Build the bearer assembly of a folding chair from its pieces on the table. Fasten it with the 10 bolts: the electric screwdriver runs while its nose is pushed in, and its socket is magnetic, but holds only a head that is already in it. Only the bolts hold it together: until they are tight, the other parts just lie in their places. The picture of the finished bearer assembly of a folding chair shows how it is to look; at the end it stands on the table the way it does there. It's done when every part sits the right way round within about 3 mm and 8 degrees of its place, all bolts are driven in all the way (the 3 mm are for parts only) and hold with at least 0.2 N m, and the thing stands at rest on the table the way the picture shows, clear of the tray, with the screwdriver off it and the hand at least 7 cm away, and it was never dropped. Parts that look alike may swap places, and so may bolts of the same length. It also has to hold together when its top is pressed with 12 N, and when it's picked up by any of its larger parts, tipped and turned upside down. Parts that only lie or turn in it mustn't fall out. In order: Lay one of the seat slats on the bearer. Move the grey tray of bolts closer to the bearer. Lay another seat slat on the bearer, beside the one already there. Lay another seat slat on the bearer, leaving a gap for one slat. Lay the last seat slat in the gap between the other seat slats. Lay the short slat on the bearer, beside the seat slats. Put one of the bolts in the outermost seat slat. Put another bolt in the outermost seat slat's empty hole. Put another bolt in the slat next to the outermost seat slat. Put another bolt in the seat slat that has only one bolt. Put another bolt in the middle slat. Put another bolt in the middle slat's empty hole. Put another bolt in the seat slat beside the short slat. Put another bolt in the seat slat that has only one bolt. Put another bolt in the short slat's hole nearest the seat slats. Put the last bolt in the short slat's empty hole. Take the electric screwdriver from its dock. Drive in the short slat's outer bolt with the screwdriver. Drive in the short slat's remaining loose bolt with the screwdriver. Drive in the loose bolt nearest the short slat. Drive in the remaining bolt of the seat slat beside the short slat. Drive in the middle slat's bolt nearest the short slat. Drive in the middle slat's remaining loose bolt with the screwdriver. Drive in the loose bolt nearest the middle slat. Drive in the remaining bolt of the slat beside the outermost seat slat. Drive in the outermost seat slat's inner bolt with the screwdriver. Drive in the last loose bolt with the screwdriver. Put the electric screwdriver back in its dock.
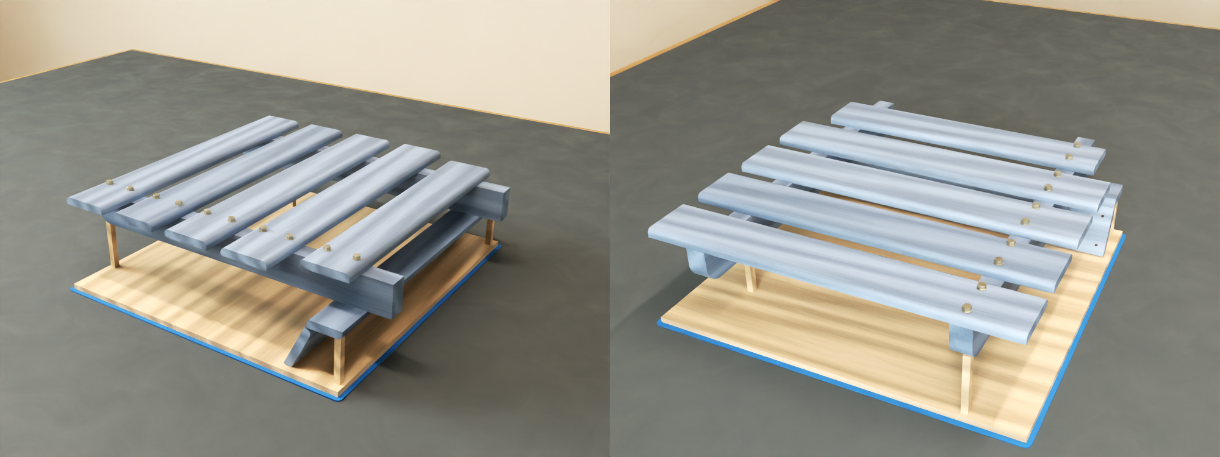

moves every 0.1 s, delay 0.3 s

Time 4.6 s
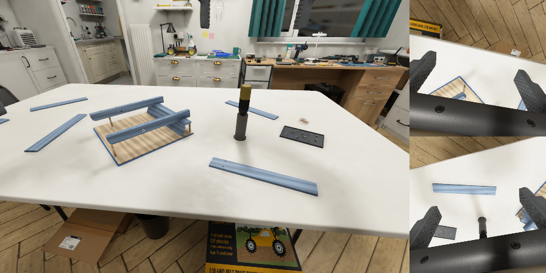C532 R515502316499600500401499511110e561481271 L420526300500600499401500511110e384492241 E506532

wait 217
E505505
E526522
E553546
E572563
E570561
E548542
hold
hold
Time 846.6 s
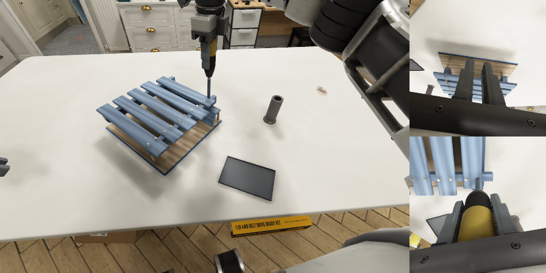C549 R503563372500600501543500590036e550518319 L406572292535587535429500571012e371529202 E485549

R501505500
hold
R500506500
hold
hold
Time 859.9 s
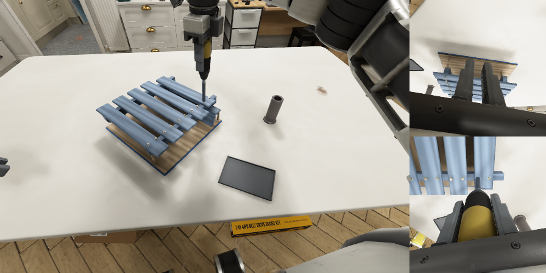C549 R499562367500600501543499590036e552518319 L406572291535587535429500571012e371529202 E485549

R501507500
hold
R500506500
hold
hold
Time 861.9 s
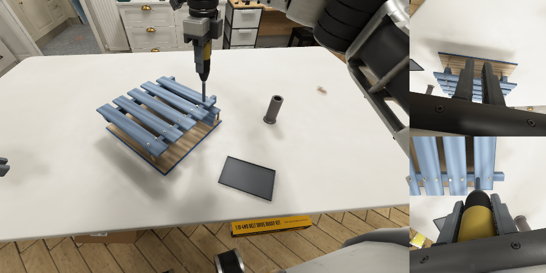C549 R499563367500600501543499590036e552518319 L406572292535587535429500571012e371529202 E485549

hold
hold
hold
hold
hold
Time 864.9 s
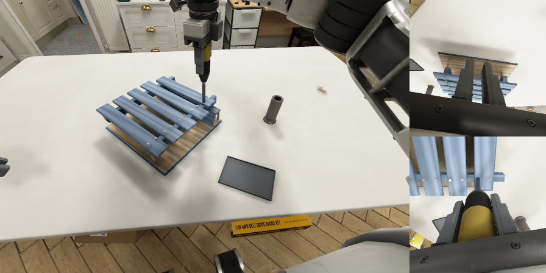C549 R499564367500600501543499590036e552519319 L406572292535587535429500571012e371529202 E485549

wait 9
R500505500
R500502500
R500499500
R501499500
R501500500
R501500500
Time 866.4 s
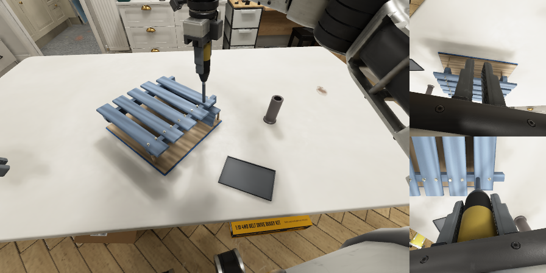C549 R499563367500600501543499590036e552518319 L406572291535587535429500571012e371529202 E485549

hold
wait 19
R500494499
R499487498
R493486491
R485493483
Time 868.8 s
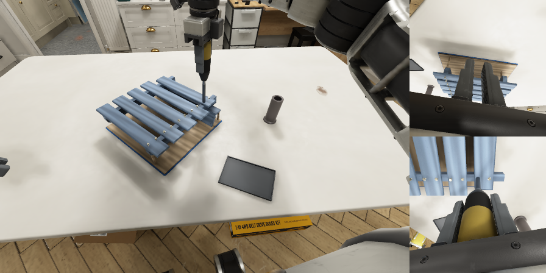C549 R499563367499600501543500590036e552518319 L406572291535587535429500571012e371529202 E485549

R485502483
R491505488
R496506494
R498506498
hold
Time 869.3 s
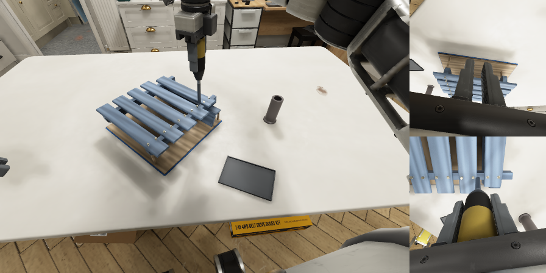C549 R494560361500600501543499590036e551517318 L406572291535587535429500571012e371529202 E485549

R500504501
R500503501
R500504501
R499503500
R500503499
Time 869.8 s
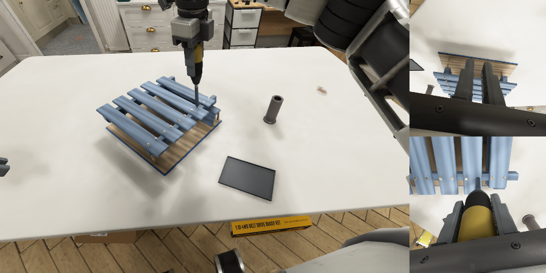C549 R493562360500600501543499590036e551517319 L406572292535587535429500571012e371529202 E485549

hold
R501502499
R501502500
hold
hold
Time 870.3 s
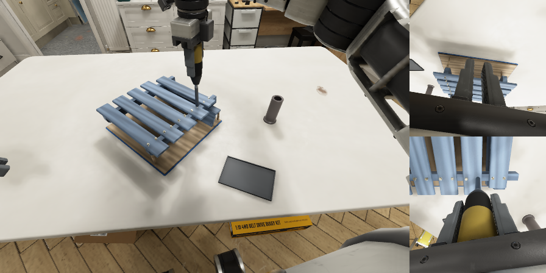C549 R493562360500600501543499590036e552518319 L406572291535587535429500571012e371529202 E485549

hold
R500503501
R500505500
R501506500
R501507500
hold
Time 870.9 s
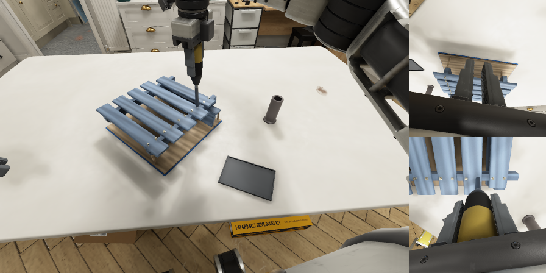C549 R493562360500600501543499590036e552518319 L406572291535587535429500571012e371529202 E485549

hold
hold
hold
hold
R500505500
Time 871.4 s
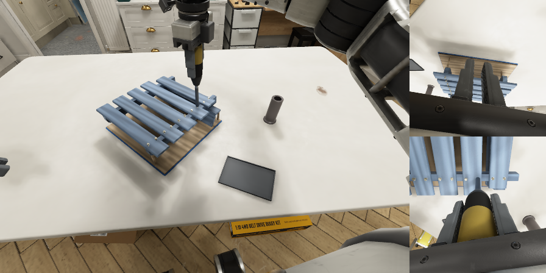C549 R493563360500600501543499590036e552518319 L406572292535587535429500571012e371529202 E485549

hold
hold
hold
R500505500
hold
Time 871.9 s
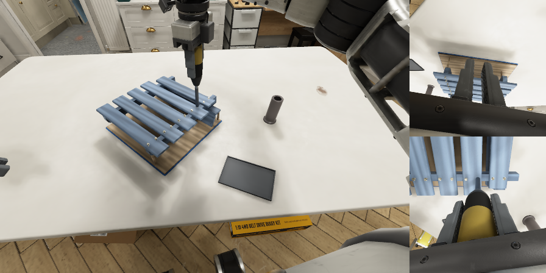C549 R493563360500600501543499590036e552518319 L406572292535587535429500571012e371529202 E485549

hold
R500506500
hold
hold
hold
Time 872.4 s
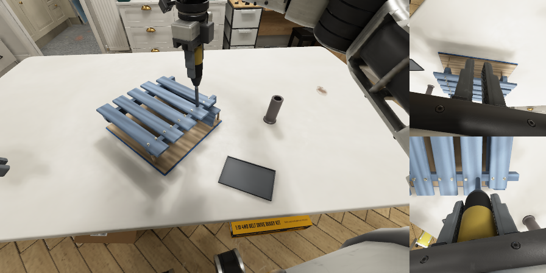C549 R493563360500600501543499590036e552518319 L406572292535587535429500571012e371529202 E485549

hold
hold
hold
hold
hold
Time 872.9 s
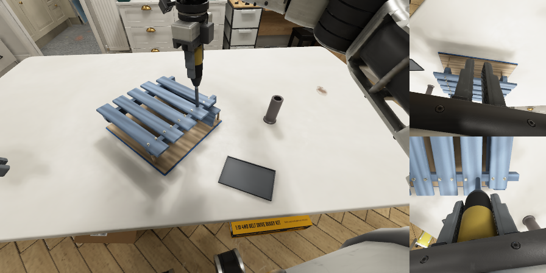C549 R493563360500600501543499590036e552518319 L406572292535587535429500571012e371529202 E485549

hold
hold
hold
R500506500
hold
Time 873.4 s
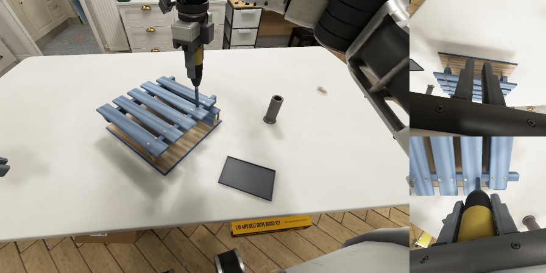C549 R493563360500600501543499590036e552518319 L406572292535587535429500571012e371529202 E485549

hold
hold
hold
hold
hold
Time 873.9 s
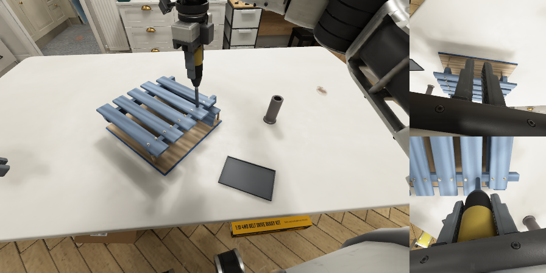C549 R493563360500600501543499590036e552518319 L406572292535587535429500571012e371529202 E485549

R501505500
hold
hold
hold
R500506500
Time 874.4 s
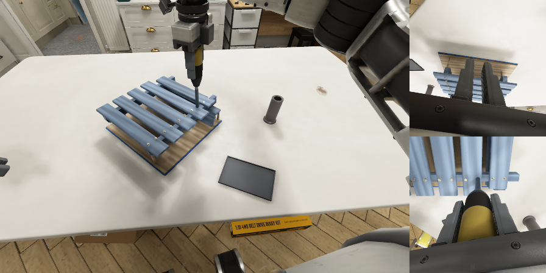C549 R493563360500600501543499590036e552518319 L406572292535587535429500571012e371529202 E485549

hold
hold
R500505500
hold
hold
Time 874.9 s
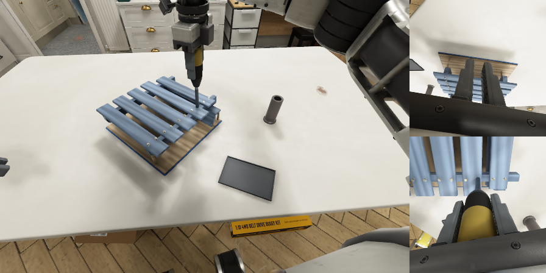C549 R493564360500600501543499590036e552519319 L406572292535587535429500571012e371529202 E485549

hold
hold
hold
R500506500
hold
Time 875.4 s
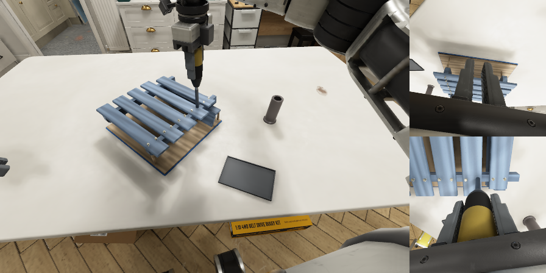C549 R493564360500600501543499590036e552519319 L406572292535587535429500571012e371529202 E485549

R500505500
hold
hold
hold
R500506500
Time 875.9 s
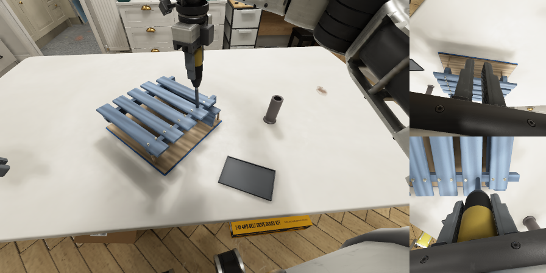C549 R493564360500600501543499590036e552519319 L406572292535587535429500571012e371529202 E485549

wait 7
R500505500
R500503500
R500500500
R500498500
R500498500
R500499500
hold
hold
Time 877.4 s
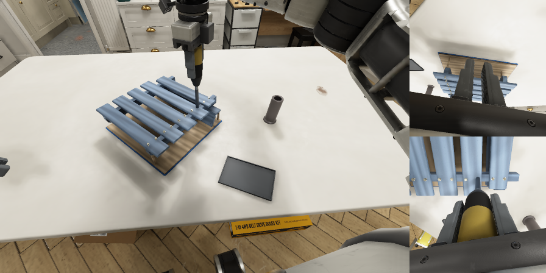C549 R493563360500600501543499590036e552518319 L406572291535587535429500571012e371529202 E485549

hold
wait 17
R500494499
R499487498
R494486492
R488493485
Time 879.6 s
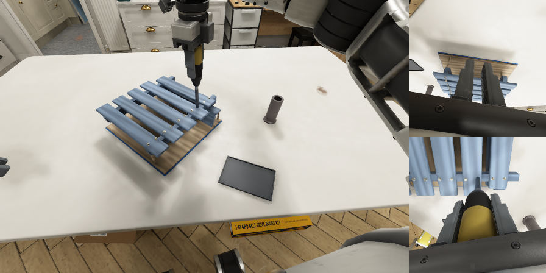C549 R493563360500600501543499590036e552518318 L406572291535587535429500571012e371529202 E485549

R488501486
R493504492
R498507497
R500507499
R501504501
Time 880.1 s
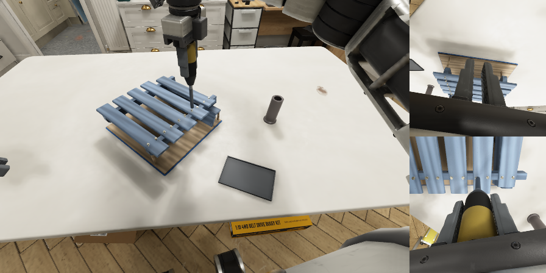C549 R489560355500600501543499590036e550516318 L406572291535587535429500571012e371529202 E485549

hold
R500504501
R499504500
R499503499
R500503498
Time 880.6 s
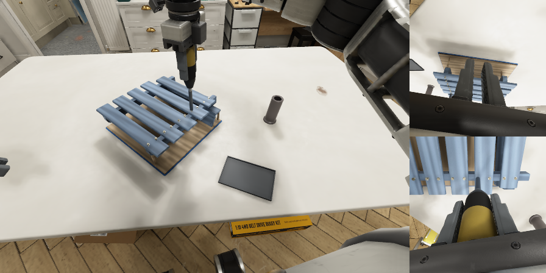C549 R489561355500600500543500590036e550517318 L406572292535587535429500571012e371529202 E485549

R501503498
R502503500
hold
R502504501
R501504501
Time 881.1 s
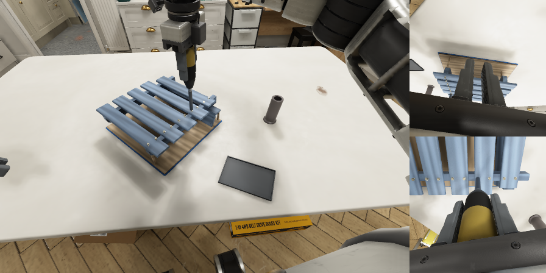C549 R489561354500600502543499590036e551517318 L406572291535587535429500571012e371529202 E485549

R500504501499500500500
hold
R500506500
R500507499
R500508500
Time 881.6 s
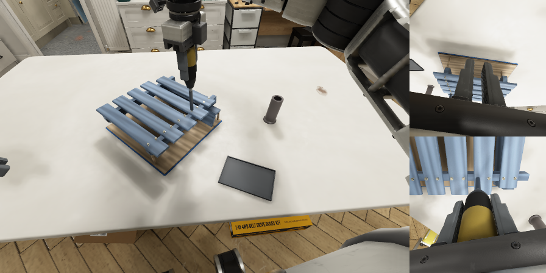C549 R489562355500600501543499590036e551517319 L406572291535587535429500571012e371529202 E485549

hold
hold
R500505500
hold
hold
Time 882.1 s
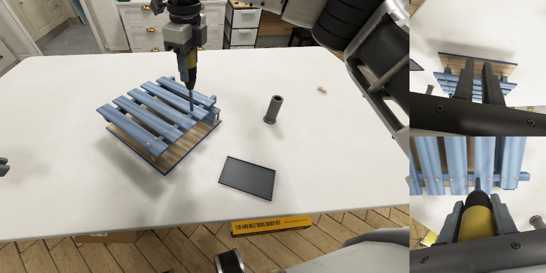C549 R489563355500600501543500590036e551518319 L406572292535587535429500571012e371529202 E485549

R500505500
hold
hold
R500505500
hold
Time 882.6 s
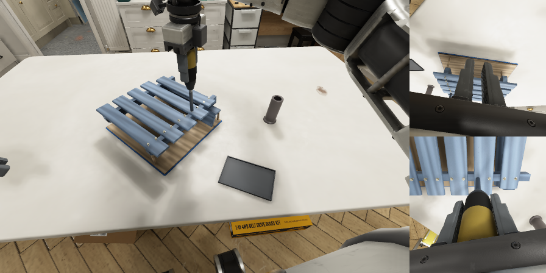C549 R489563355500600501543499590036e551518319 L406572292535587535429500571012e371529202 E485549

hold
R500506500
hold
hold
hold
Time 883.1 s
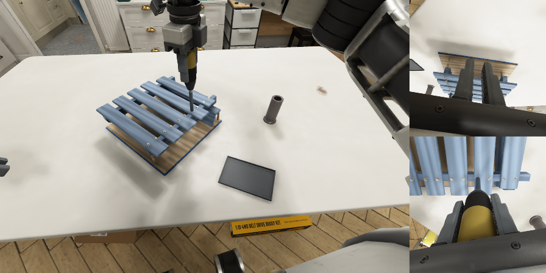C549 R489563355500600501543499590036e551518319 L406572292535587535429500571012e371529202 E485549

hold
hold
hold
hold
hold
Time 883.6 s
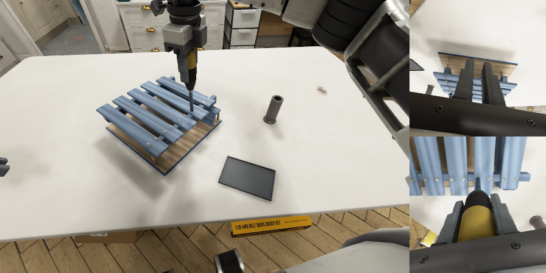C549 R489563355500600501543499590036e551518319 L406572292535587535429500571012e371529202 E485549

R500506500
hold
hold
hold
hold
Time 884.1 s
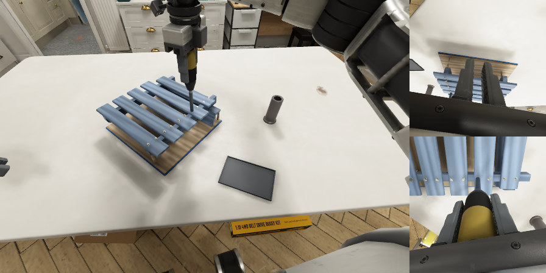C549 R489563355500600501543499590036e551518319 L406572292535587535429500571012e371529202 E485549

hold
hold
hold
hold
hold
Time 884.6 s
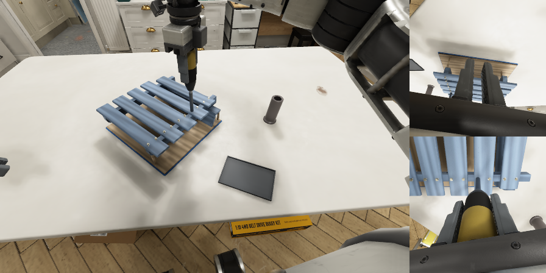C549 R489563355500600501543500590036e551518319 L406572292535587535429500571012e371529202 E485549

hold
R500506500
hold
hold
hold
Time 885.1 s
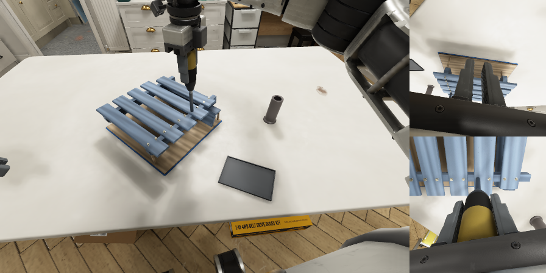C549 R489563355500600501543500590036e551518319 L406572292535587535429500571012e371529202 E485549

hold
hold
hold
hold
R500506500
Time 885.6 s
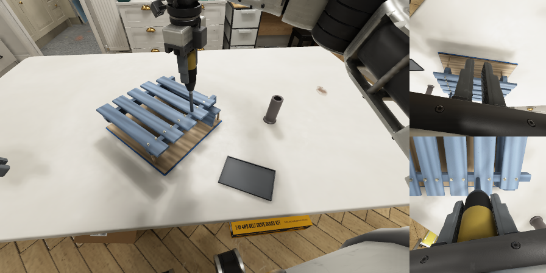C549 R489564355500600501543500590036e551518319 L406572292535587535429500571012e371529202 E485549

hold
hold
hold
hold
hold
